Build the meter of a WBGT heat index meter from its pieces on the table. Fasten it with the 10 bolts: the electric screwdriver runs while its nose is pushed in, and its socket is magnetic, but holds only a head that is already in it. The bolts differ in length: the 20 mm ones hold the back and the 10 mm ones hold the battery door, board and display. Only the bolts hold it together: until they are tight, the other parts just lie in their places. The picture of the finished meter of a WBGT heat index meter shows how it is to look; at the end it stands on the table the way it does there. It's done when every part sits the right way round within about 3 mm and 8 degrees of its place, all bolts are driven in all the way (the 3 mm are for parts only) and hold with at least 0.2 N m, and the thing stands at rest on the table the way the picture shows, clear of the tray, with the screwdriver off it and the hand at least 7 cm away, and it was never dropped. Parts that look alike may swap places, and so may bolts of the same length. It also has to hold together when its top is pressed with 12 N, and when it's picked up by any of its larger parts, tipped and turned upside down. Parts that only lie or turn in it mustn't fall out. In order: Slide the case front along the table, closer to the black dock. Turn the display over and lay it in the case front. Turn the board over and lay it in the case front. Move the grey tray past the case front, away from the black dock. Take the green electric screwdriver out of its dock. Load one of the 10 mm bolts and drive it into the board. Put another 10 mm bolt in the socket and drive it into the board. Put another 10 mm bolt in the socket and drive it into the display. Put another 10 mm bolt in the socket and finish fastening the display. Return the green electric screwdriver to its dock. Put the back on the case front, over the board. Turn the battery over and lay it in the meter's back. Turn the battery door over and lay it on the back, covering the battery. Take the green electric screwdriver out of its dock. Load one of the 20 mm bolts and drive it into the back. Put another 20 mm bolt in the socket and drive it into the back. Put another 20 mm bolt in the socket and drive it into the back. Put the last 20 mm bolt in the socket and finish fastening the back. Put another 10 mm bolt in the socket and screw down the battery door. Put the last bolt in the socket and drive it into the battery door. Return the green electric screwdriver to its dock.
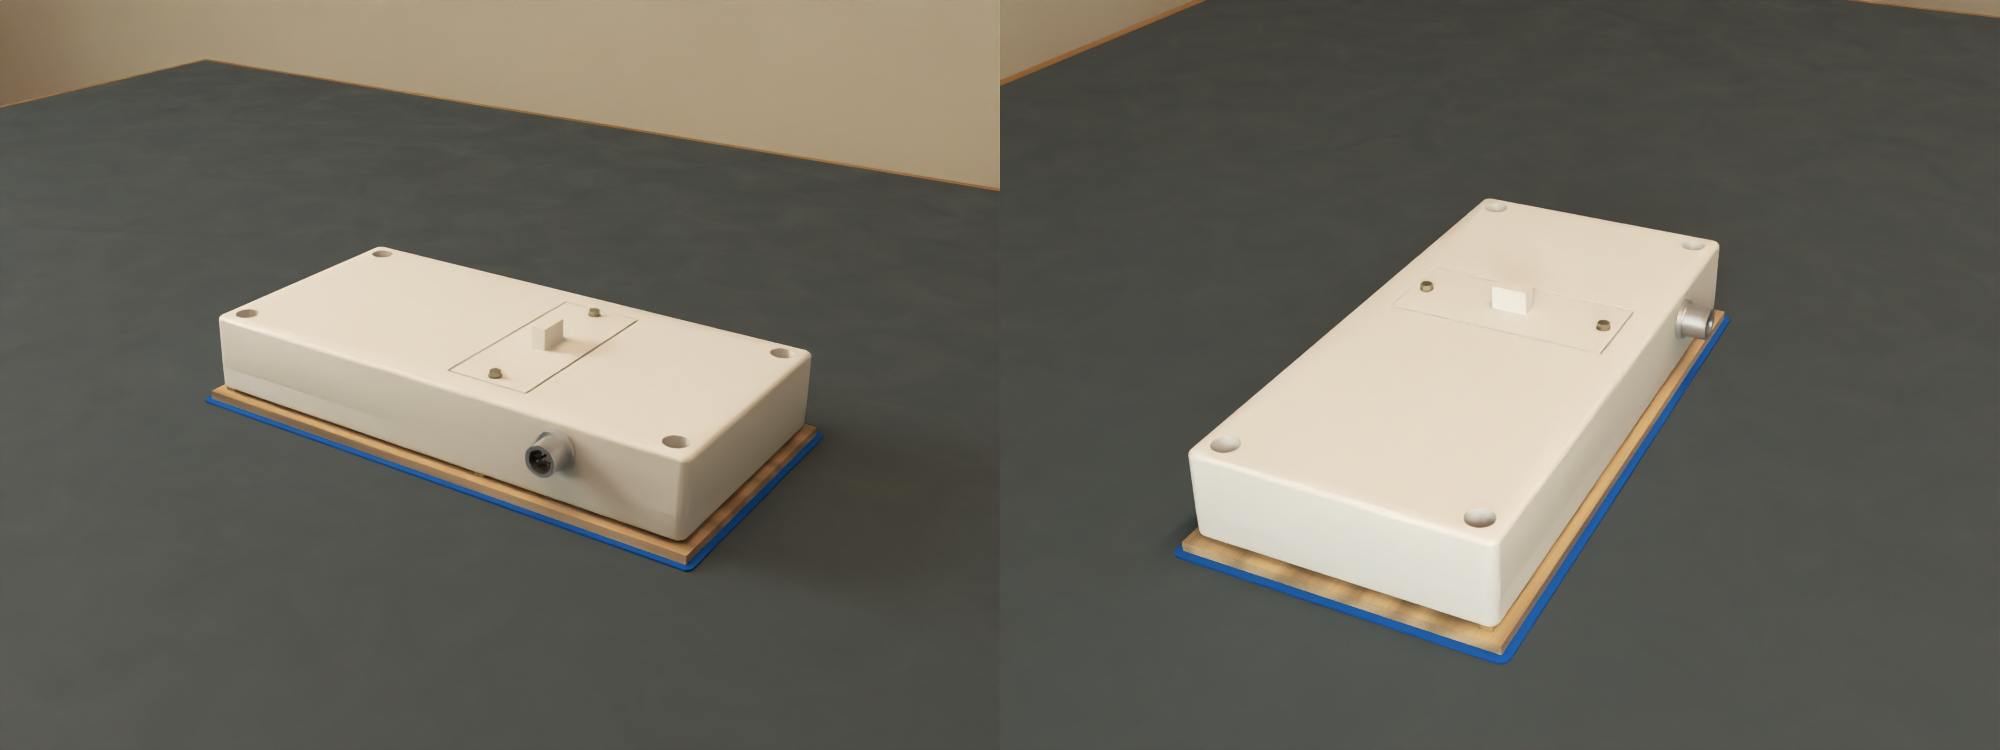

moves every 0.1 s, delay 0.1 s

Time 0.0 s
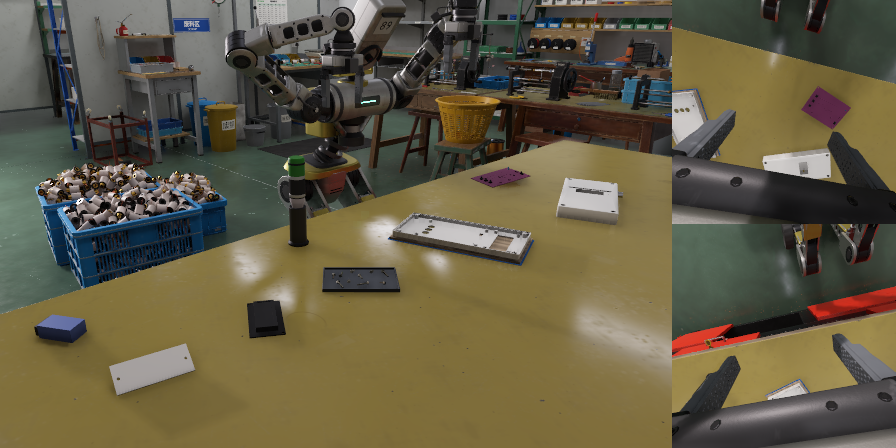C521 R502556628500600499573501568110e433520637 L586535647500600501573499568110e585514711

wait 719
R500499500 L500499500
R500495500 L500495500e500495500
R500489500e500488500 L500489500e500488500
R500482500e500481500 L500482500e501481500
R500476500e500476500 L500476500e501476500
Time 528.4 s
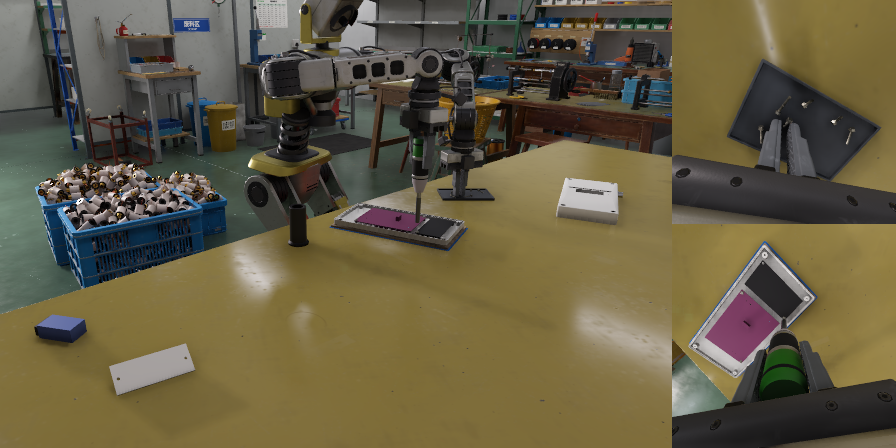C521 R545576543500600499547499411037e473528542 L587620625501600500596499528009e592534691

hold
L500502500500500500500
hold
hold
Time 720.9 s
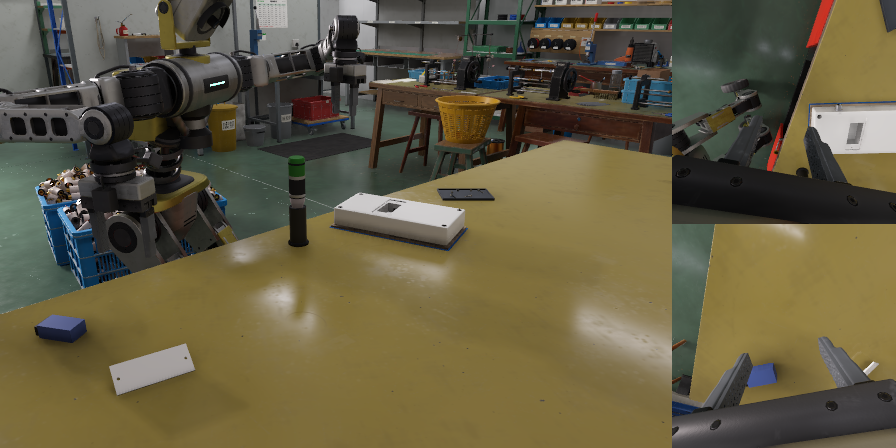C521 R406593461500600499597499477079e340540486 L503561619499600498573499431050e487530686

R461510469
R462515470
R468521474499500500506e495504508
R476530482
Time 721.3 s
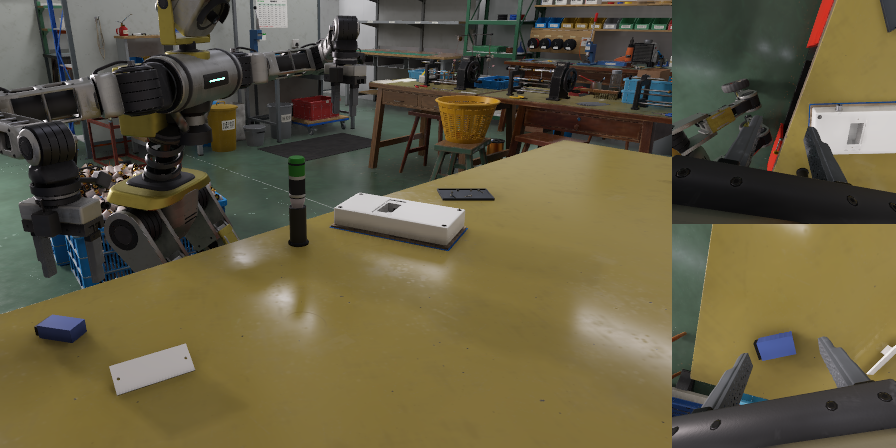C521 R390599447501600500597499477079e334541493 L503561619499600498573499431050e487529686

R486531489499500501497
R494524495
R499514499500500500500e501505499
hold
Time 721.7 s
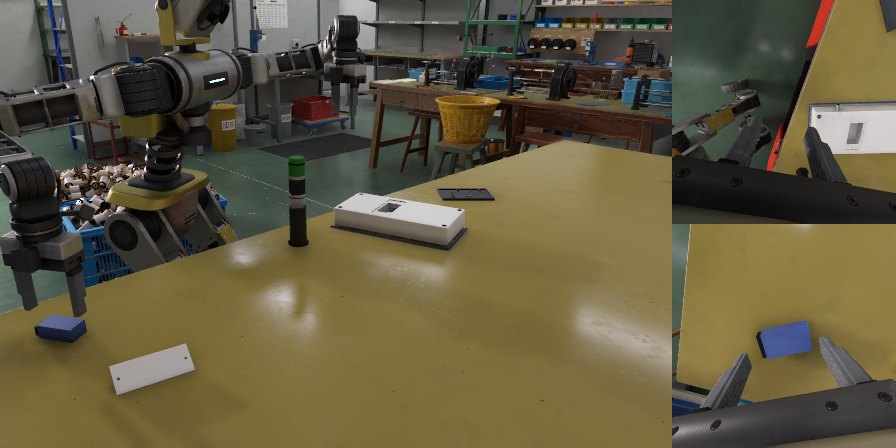C521 R384610443500600499597500477082e334542494 L503561619499600498573499431050e487529686

R500501500
hold
hold
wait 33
R501504501
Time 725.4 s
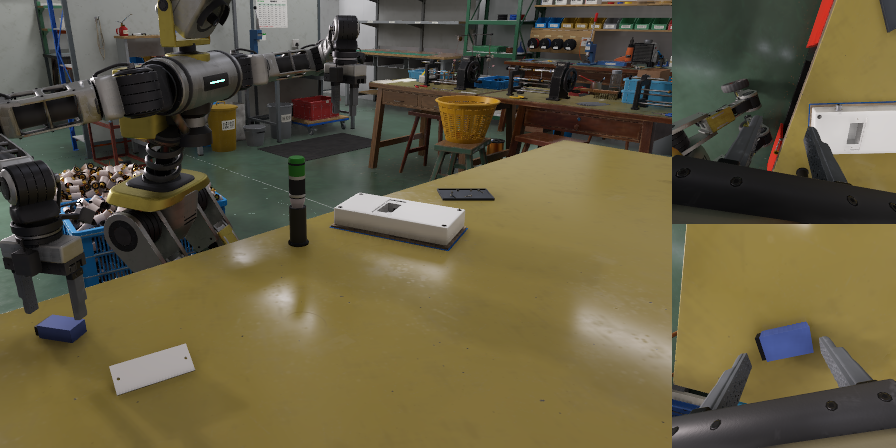C521 R384611443501600499597499477082e334544494 L503561619499600498573499431050e487530686

R501508501
R501510501
R500509500
R500509500
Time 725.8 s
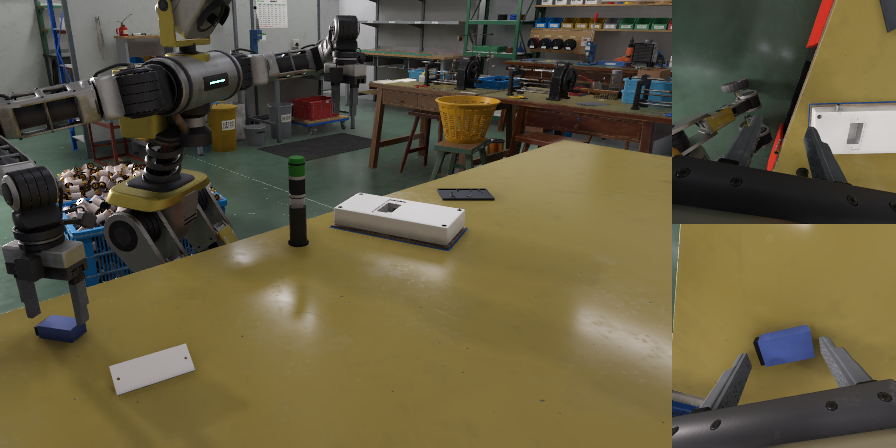C521 R385614444501600499597499477082e334544494 L503561619499600498573499431050e487530686

R501508500
R500505500
R500502500
hold
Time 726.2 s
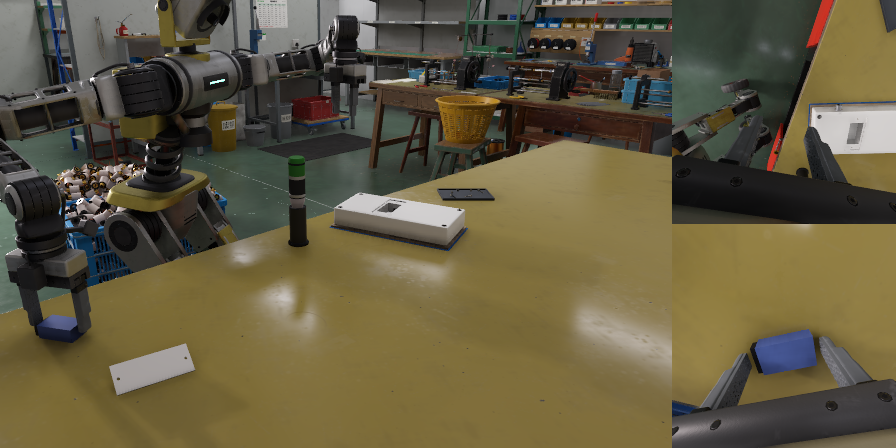C521 R385617444500600499597499477082e335544493 L503561619499600498573499431050e487530686

hold
R500500500500501500460
R500500500500501500460
R500500500500500500460
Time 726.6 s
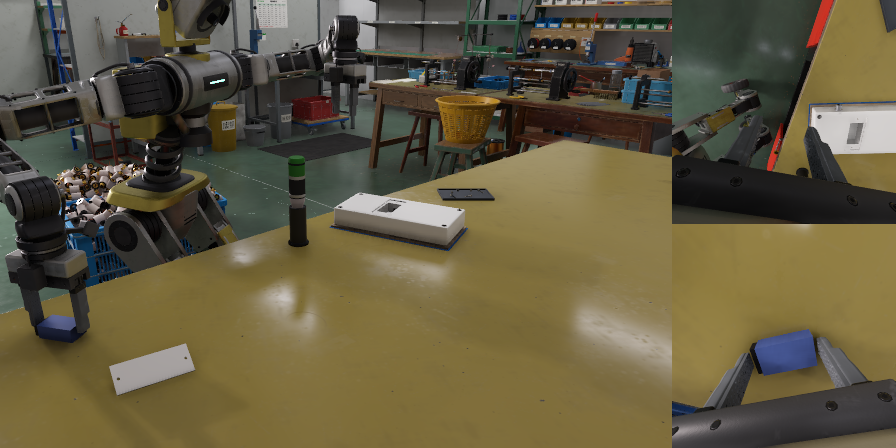C521 R385617444500600499597499476068e335544493 L503561619499600498573499431050e487530686

R500500500500500500490
R500500500500500500490
R500500500500500500490
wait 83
R500496500 L499500498498501502500
R500487500e498501503 L498499493495504506500
R500479500500499499500 L497497488490507512503
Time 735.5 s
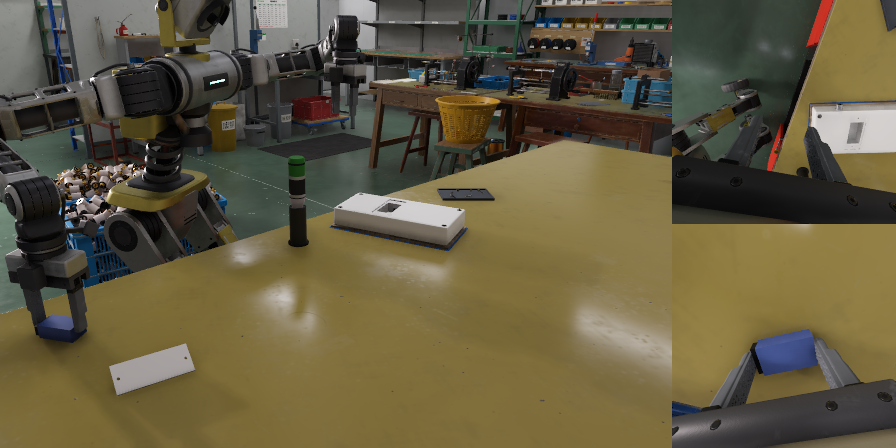C521 R385617444500600499597499476068e335544493 L503561619498600497572499431050e487530686

R501473500500498497500 L495495482485509517500
R501466500501497495500e495497507 L494494478481509520503
R502458501503496491500 L493493476478507521500
R505452502505494488500e497499505 L494492476477505521503e501512498
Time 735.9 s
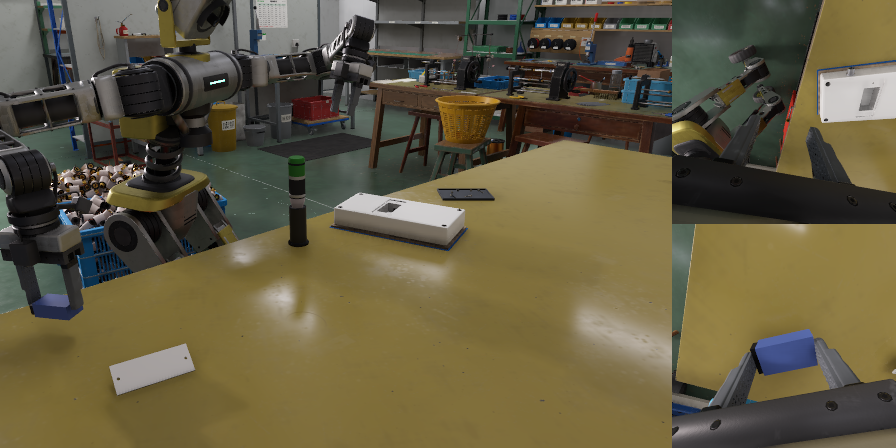C521 R385605444505600500598495479068e333543496 L501559611474594478563500423056e489533685

R507449504506494488500 L494491476477502521500
R512453510507494487500e501500498 L495491476477498521503
R521459520509493487500 L495491476476495520500
R529468528510493487500 L496491476477492519503
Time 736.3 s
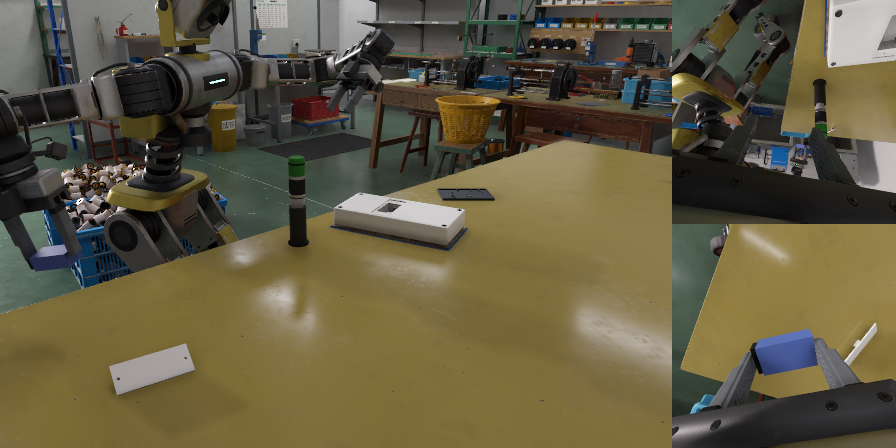C521 R388584446523597509597479486068e332542497 L498555601446568450562492422062e489540684

R534479534510494488500 L497491476478488519500
R537487537510495490500e503509497 L497492475479485518506
R538490538510496491500 L498492474481482517500
R538491538511496492500 L498493474485480517504
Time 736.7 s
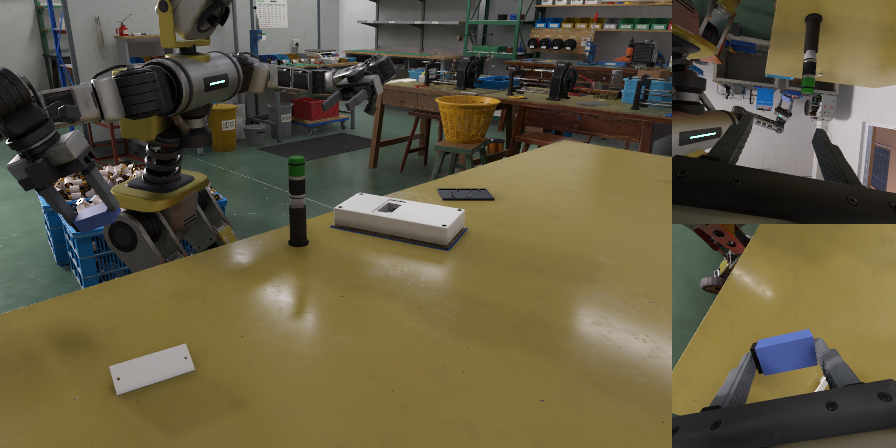C521 R402573460537589525593464491068e333545495 L497551590443530424577487438071e485549687

R537491538512496492500 L498495477488479515500
R537491538513496493500e509506489 L499496482491482512500
R537490538513496493500 L499497488495487509500
R538490538513496494500 L500498493498492505500
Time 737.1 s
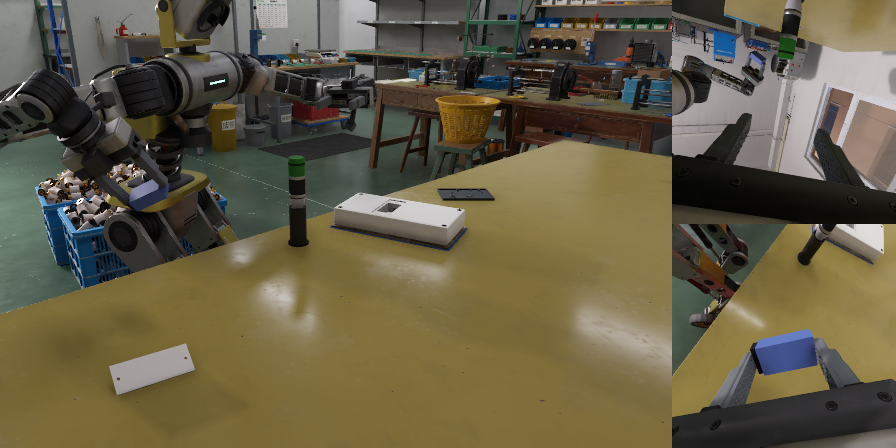C521 R418569477545579542589455490068e336547492 L497548580465504407593497464075e479555692

R538490539514497495500 L500500497
R537490539514497496500e516500481 L500500499500499500504
R537491537514498497500
R538490537515498498500
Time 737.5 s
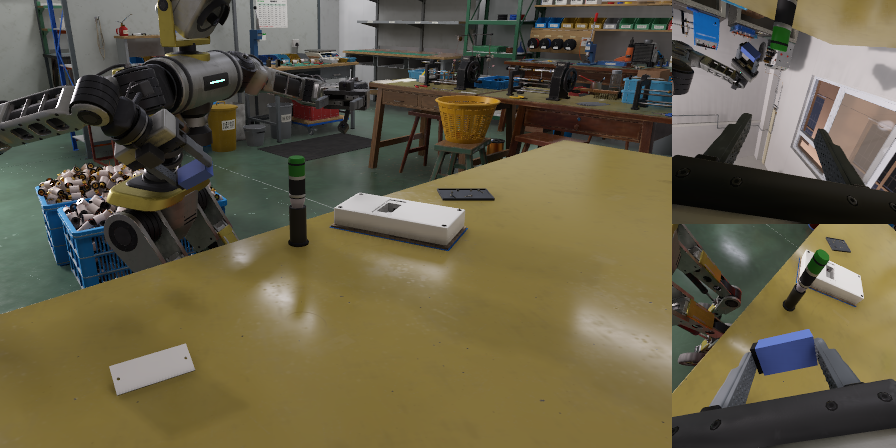C521 R434564494547565560586451485068e342546484 L497548578472500404596500472078e477555693

R537489537515497499500
R537489537515498499500
R537490537515498500500
R536490536515498501500 L500500500500500500503
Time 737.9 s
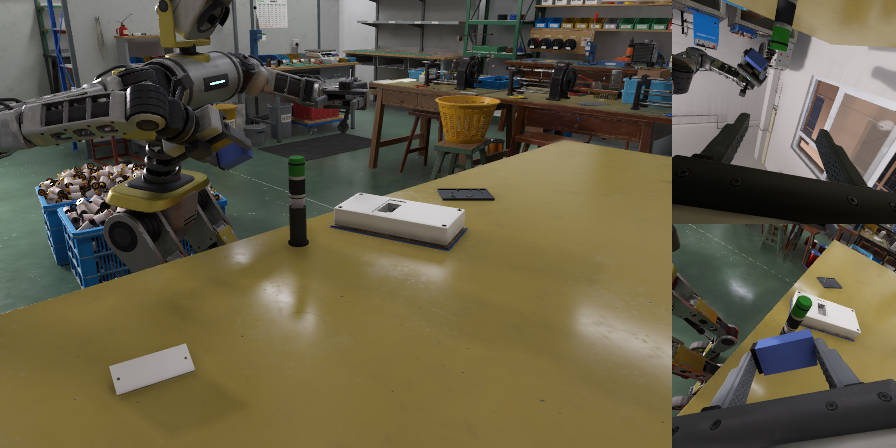C521 R450560510545550574586454478068e354543474 L496548578472500404596500472079e477555693

R536489536516498503500
R535490536516498504500
R535491535515499504500 L500500501500500500494
R536491535515499505500
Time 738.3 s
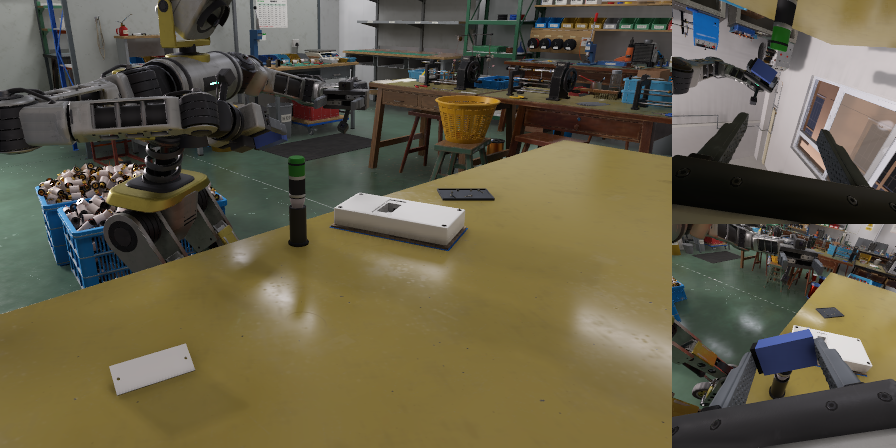C521 R465555527540533586589463473068e372537464 L496548578472501404596500472082e477555693

R537491536515498506500e558486491 L500500500
R536492538514498507500
R532493540514498508500
R527494541514498508500e552501505
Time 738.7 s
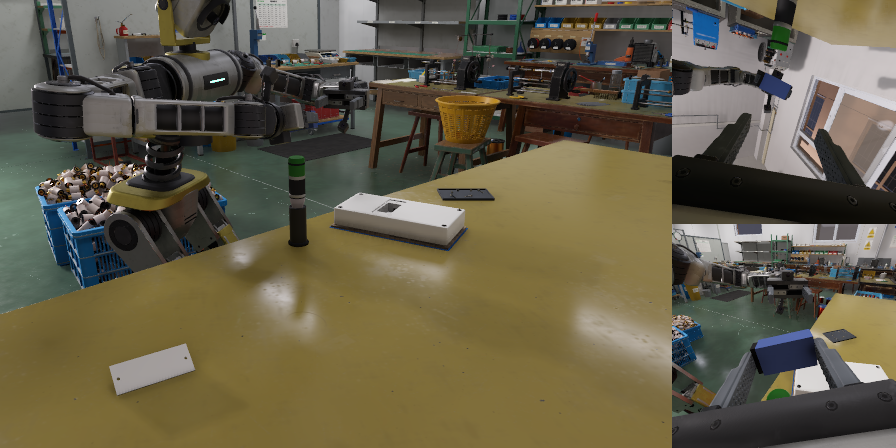C521 R480550543534516593593478470068e397532461 L497548578472500404596500472076e477554693

R523495540513498508500
R517498534510499508500
R511499524507499506500
R506500514504500503500
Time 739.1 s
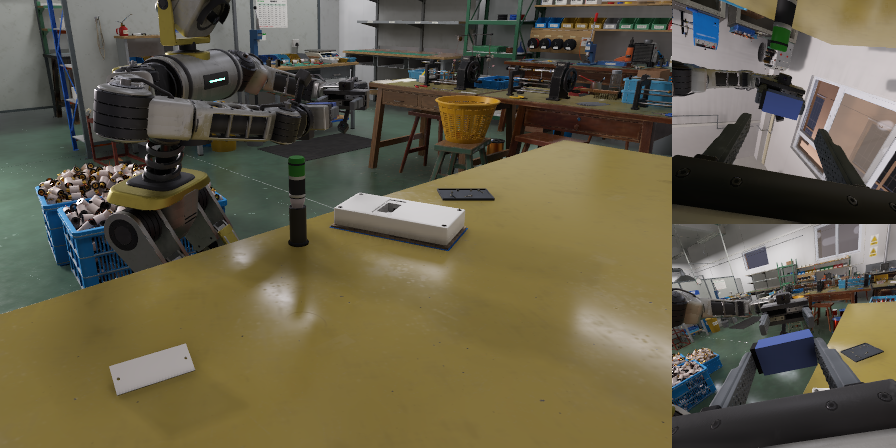C521 R489547559529502596596496471068e417534464 L497548578472501404596500472076e477554693

R502500506
hold
R500500500
hold
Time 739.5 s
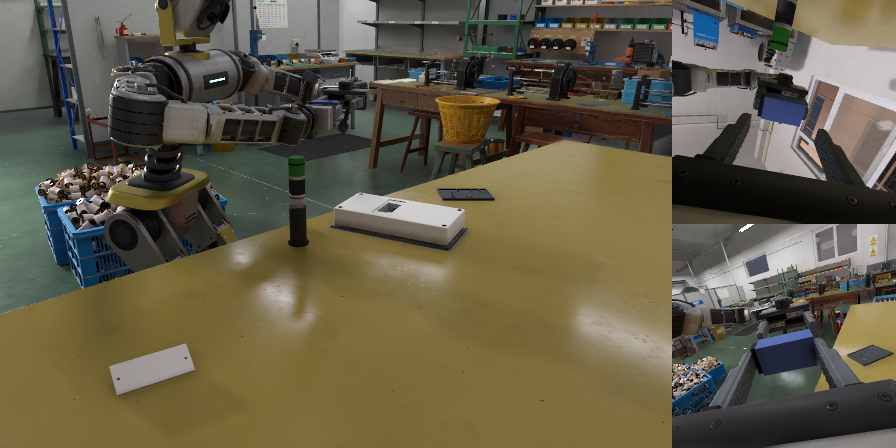C521 R491547563529500596596499471068e420535465 L497548578472501404596500472076e477554693

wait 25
L499500497
L496500490
L495500485501500500500
L494499483
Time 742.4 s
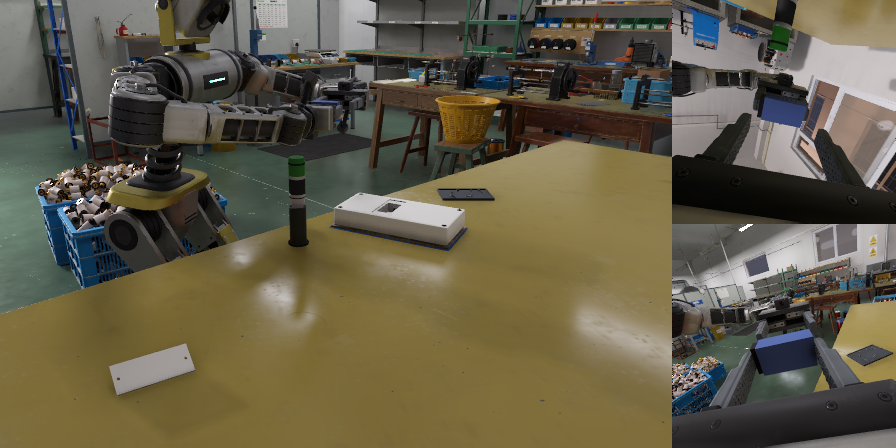C521 R491547563529500596596499471068e420535465 L496548576472501404596500472076e478555692

L494499483501499499500
L494500484502499499500
L496500487
L497500491
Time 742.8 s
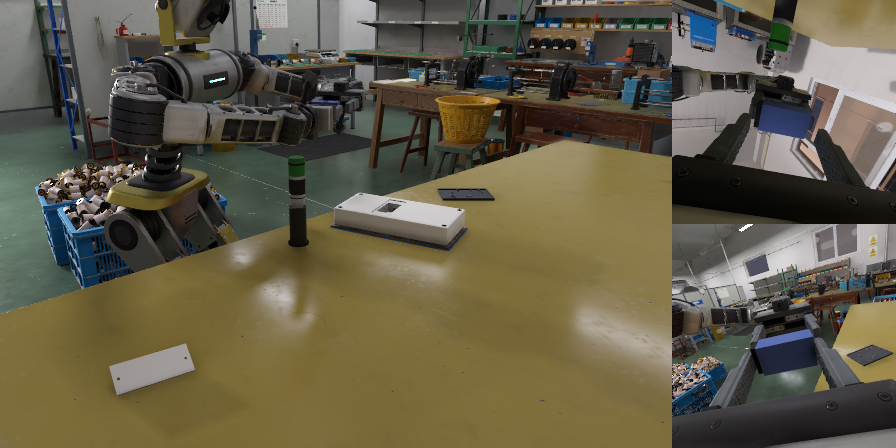C521 R491547563529500596596499471068e420535465 L493548569472503404596500472076e482555688

L499500494
L498500495
L499500496
hold
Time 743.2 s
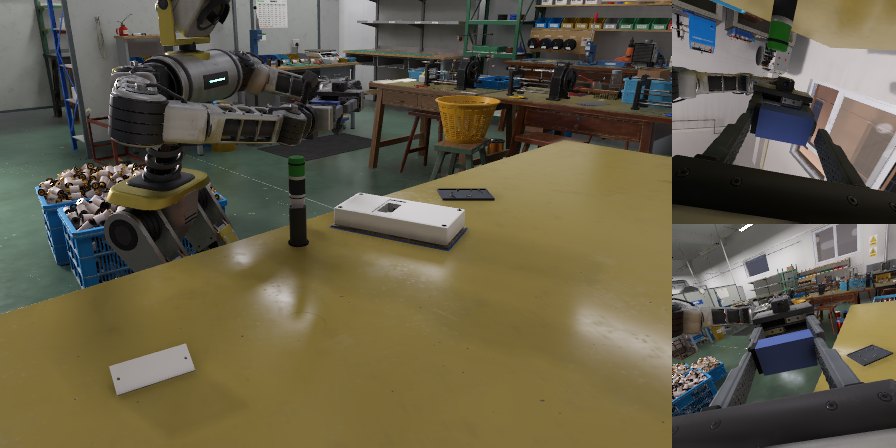C521 R491547563529500596596499471068e420535465 L492548565472503404596500472076e484555686

hold
L500500501500500500460
L500500501500500500460
R499500501500499500500 L502500500500500500460
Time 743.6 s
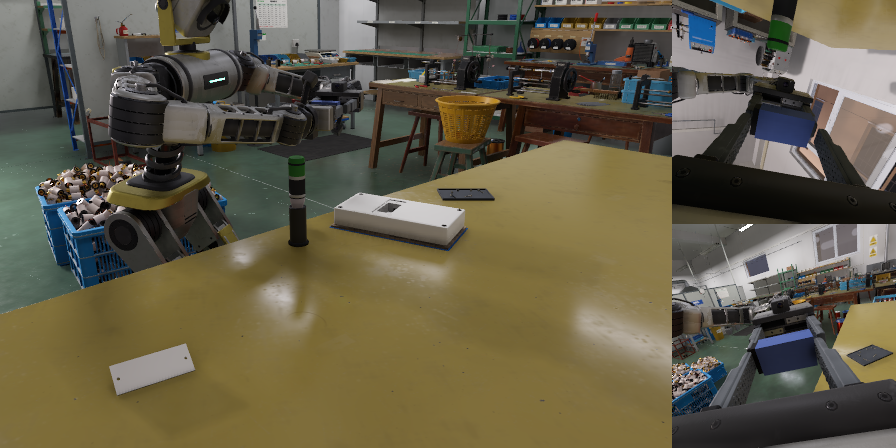C521 R491547563530500595595499470068e420535465 L492548565472503404596500472067e484555685

L500500500500500500490
L499500500500500500490
L500500500500500500490
R500500500
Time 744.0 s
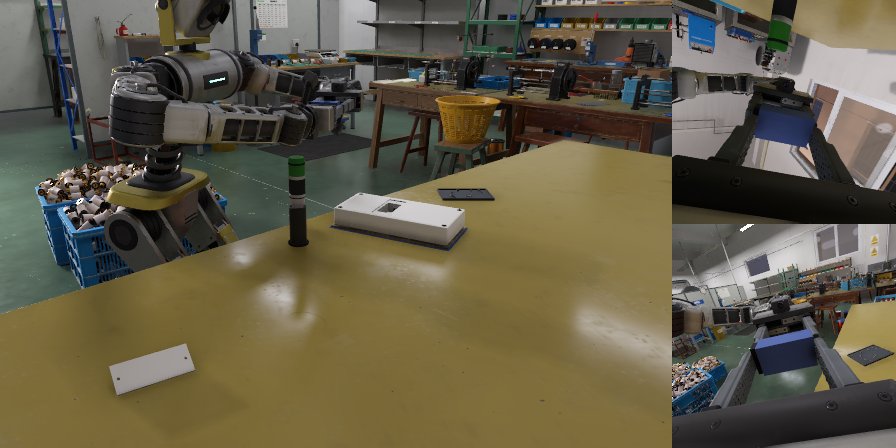C521 R491547563529500596596499471068e420535465 L492548565472503404596500472061e484555686

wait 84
R500500500500500500514
hold
hold
hold
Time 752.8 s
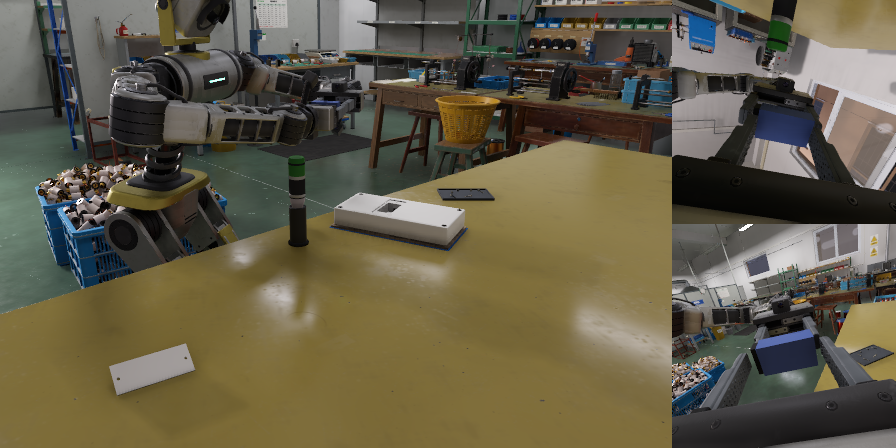C521 R491547563529500596596499471082e420535465 L492548565472503404596500472061e484555685

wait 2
R499500496
R496500487
R493501478
R491502472
R489505468498501500491 L501500504
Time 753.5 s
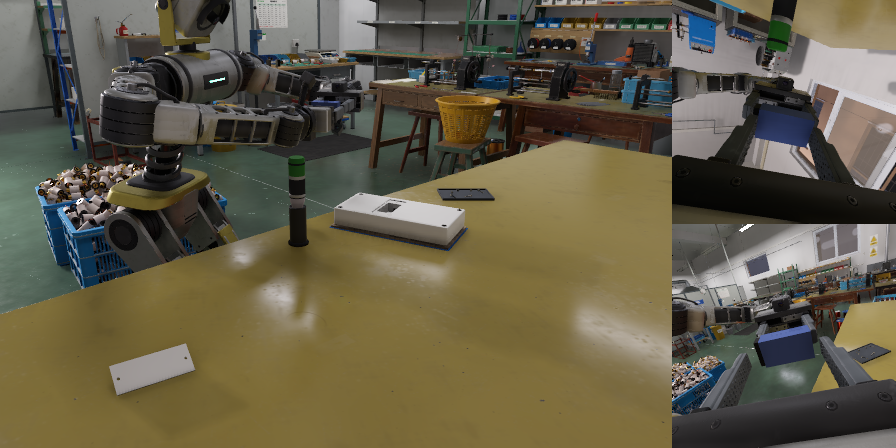C521 R489548558529500596596499471082e416535463 L492548565472503404596500472061e484555685

R486510462494502499500 L504500514
R484514458491503499492 L508503520500502497500
R483516456490503500500 L513509518501505489500
R482517456490503501494 L518517510503507481500
